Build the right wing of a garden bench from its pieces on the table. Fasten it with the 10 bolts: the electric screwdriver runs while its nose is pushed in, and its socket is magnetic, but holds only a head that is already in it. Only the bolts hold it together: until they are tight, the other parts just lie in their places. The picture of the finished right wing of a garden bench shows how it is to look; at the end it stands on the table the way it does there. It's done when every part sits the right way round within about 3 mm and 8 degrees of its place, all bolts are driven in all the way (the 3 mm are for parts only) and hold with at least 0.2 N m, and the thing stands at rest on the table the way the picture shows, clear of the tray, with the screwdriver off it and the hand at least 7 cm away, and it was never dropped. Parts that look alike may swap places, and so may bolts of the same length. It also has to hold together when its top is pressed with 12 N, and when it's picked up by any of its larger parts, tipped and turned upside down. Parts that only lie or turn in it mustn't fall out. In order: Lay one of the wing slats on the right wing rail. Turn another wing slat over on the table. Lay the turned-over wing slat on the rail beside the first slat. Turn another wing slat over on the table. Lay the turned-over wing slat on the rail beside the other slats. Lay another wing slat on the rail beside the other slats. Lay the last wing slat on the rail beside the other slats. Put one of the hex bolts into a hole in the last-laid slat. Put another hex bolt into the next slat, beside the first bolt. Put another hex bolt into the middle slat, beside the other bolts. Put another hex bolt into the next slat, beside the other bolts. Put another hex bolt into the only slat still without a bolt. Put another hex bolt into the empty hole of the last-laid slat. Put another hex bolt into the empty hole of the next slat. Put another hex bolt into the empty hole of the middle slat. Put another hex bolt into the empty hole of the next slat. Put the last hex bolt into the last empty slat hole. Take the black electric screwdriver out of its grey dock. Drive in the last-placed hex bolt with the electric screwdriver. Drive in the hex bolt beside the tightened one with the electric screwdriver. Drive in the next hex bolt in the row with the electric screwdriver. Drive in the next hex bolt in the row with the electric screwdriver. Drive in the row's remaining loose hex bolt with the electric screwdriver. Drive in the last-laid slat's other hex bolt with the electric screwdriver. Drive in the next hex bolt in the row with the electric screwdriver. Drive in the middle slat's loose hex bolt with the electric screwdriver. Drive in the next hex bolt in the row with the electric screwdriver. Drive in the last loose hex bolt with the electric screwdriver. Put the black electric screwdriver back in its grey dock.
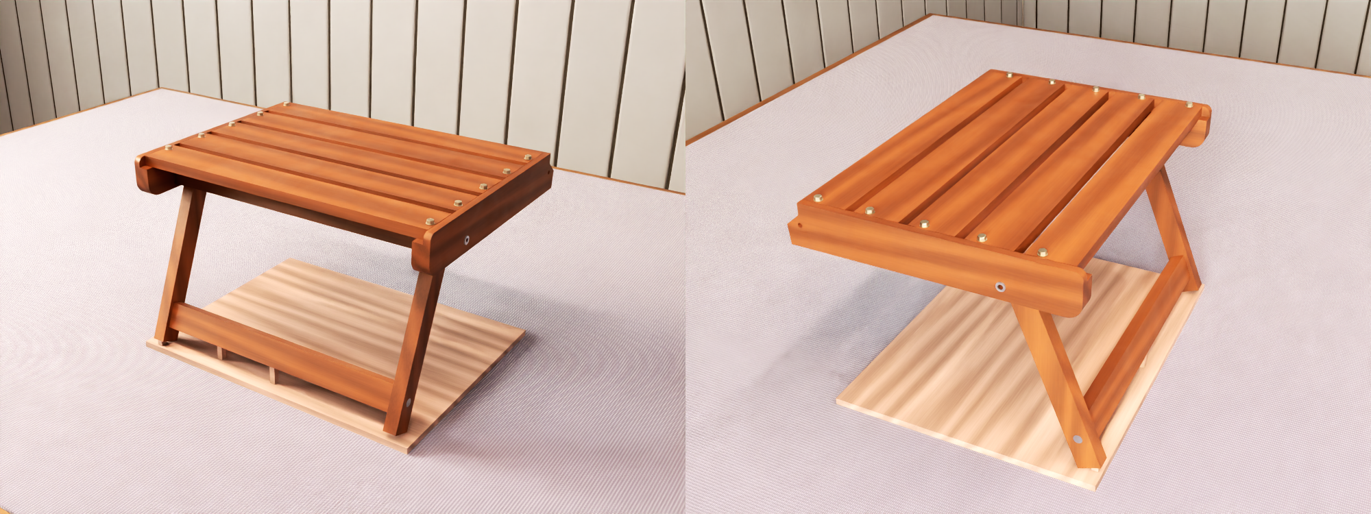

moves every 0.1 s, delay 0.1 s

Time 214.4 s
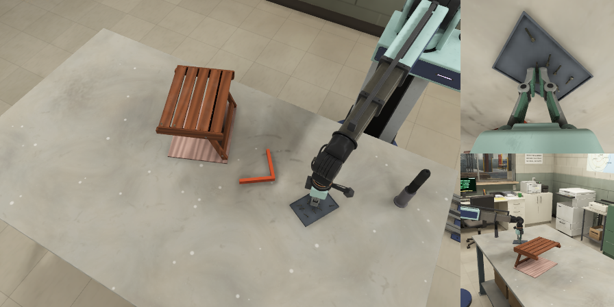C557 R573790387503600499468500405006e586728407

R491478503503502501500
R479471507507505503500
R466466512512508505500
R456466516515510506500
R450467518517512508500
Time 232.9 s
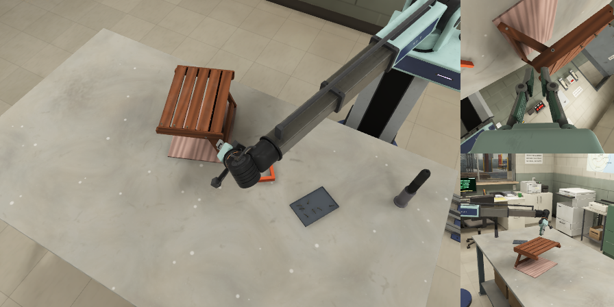C557 R494745412473560575422441519012e528709386

R544521475477522516500
R544522476478523516500
R544522476478523515500
R545522476479524513500
R545521477479525512500
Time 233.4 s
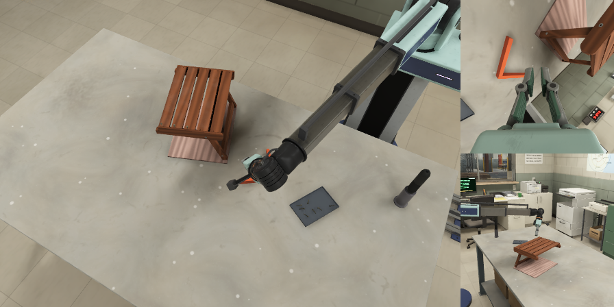C557 R514754401478577560452438562012e544708384

R545522478479526511500
R544523478479527510500
R543524478479527508500
R542524477480528507500
R543524478480529506500
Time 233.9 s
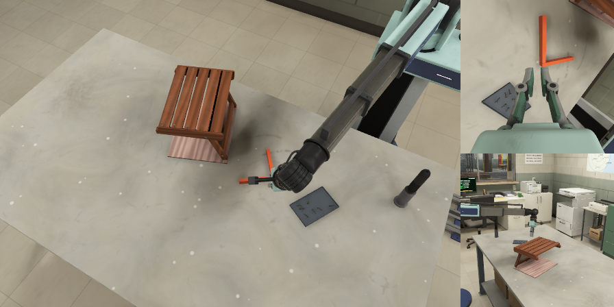C557 R534764391485590540493458591012e559710386

R544524478481530505500
R543523478481531503500
R540523478482531502500
R539524478483530500500
R535526480485527499500
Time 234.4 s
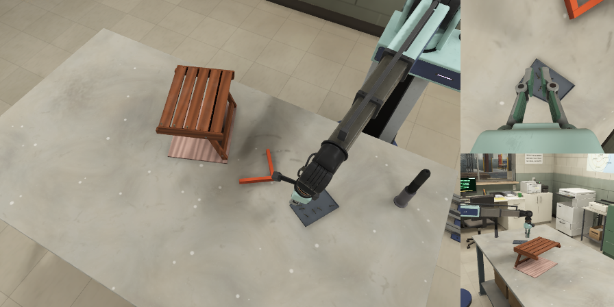C557 R553775381492598518539486591012e573716389

R529526483487522499500
R520524488491516499500
R512520493495509499500
R504514497
hold
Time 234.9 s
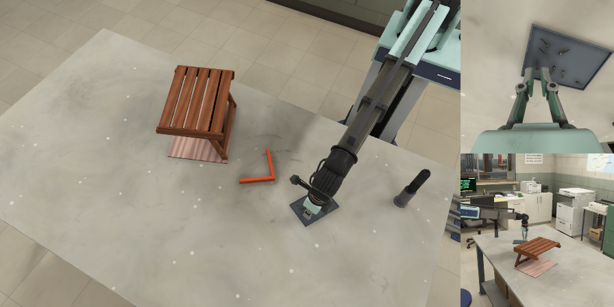C557 R565785374497600503566499575012e582724391

R500503500499500500500
hold
hold
hold
hold
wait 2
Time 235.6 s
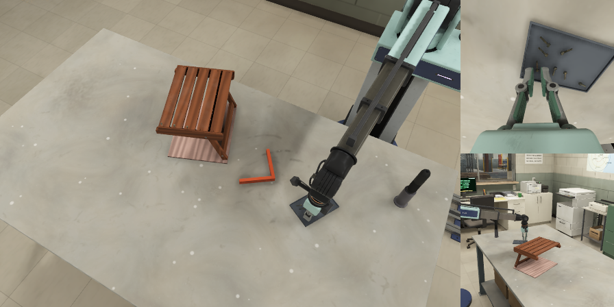C557 R566787374497600502567500574012e582726392

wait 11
R500501500
R500503500
R500506500
R500507500500501500500
R500506500
hold
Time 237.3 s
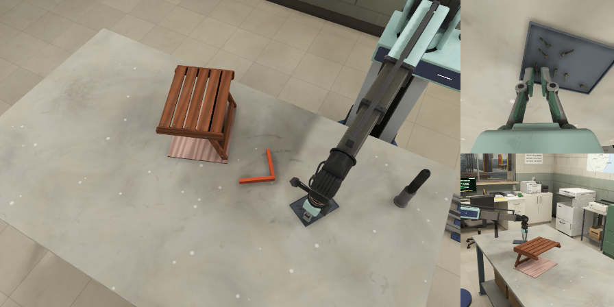C557 R566789374497600502567500574012e582727392

hold
R500500500500500500497
hold
R500500500500500500488
hold
hold
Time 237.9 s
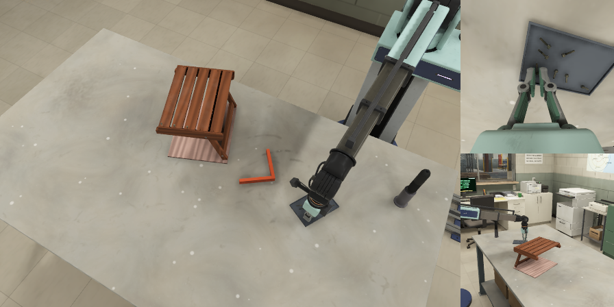C557 R566790374497600502567500574006e582728391

hold
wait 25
R500494500501499500500
R499485501
R491476505504492500500
R481470511508485501500
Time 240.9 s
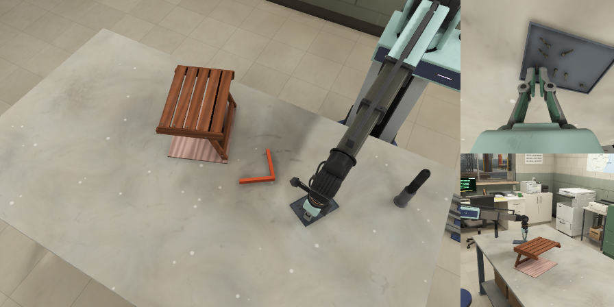C557 R566788374497600503567500574006e582726391

R471469517513477501500
R466470521515473501500
R463473523517470499500
R461475524518470498500
R460476523519470497500
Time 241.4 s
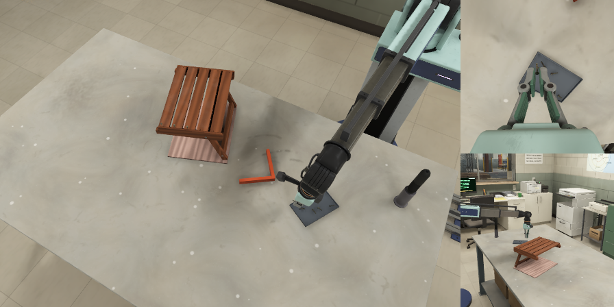C557 R554775381492598518538486591006e573716390

R461478523519470496500
R461478523520471494500
R461478522520471493500
R462478521521472491500
R462478522521473490500
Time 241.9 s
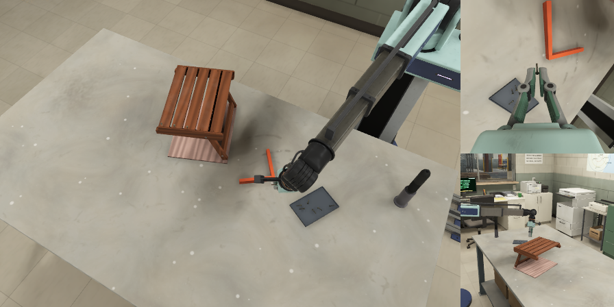C557 R536765391485590541492458590006e561711387

R462478523522474489500
R462477522522474488500
R462476522522475486500
R460476523522476485500
R460477523523478484500
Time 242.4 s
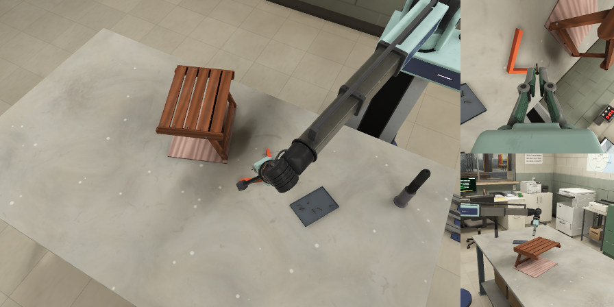C557 R518755401478577560450438561006e548709385

R460477523523479484500
R460477523524480482500
R460478524524481481500
R461479524524482480500
R461480525524483479500
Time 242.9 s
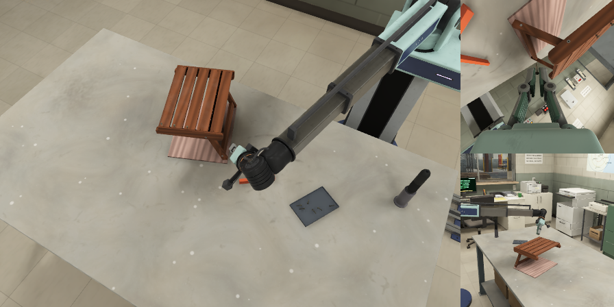C557 R500744412474559576420442517006e533709385

R461482525525485478500
R462484525525486478500
R463488525524488478500
R466491523523489479500
R471497520520492481500
